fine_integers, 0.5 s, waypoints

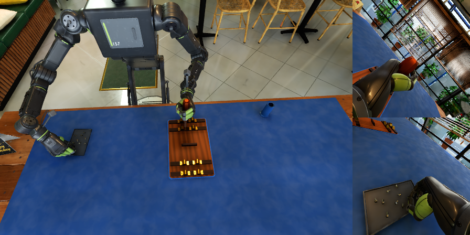R 498 -301 5, -16 19 -97, 76 65 0, 0, tips 18 39 106, 19 52 108, 6 44 69, -10 41 61, -22 40 55. L 462 222 202, 68 -73 4, -72 -68 -11, 0, tips 35 -64 102, 20 -37 68, 5 -36 68, -9 -32 64, -22 -30 62. Base. Camera 860 225 824, -53 0 -85, 4 100 -2
49843,-30054,472,-12191,-26397,-1564,0,1772,3902,10574,1941,5176,10767,643,4377,6879,-979,4114,6068,-2157,3982,5527,46208,22155,20163,16846,-8371,18423,0,3507,-6395,10229,1982,-3733,6817,534,-3587,6814,-914,-3183,6406,-2156,-3018,6194,0,0,0

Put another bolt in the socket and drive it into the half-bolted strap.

49787,-30035,1823,-12083,-26451,-1557,0,1776,4298,10383,2009,4810,10560,647,4468,6394,-979,4214,5768,-2118,4188,5126,46238,22183,20238,16879,-8497,18377,0,3457,-6568,10152,2108,-4741,5724,558,-4600,5730,-1010,-4362,5240,-2193,-4112,4596,3,8,0
